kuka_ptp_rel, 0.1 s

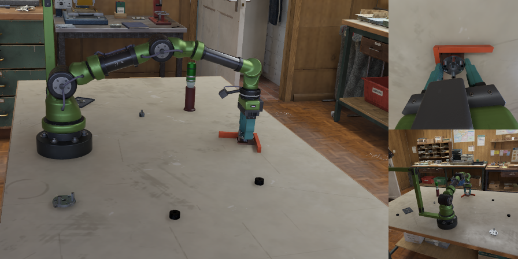R joints 5 65 4 43 -29 86 -21, 594 -33 36, -1 0 -100, -10 -100 0, 55. Camera -49 -1558 633, 27 90 -34, 96 -27 5

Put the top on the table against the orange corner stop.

PTP_REL {A1 -0.17, A2 0.55, A3 -0.09, A4 -1.05, A5 -0.17, A6 0.64, A7 -0.21}
GRIP(44.6)
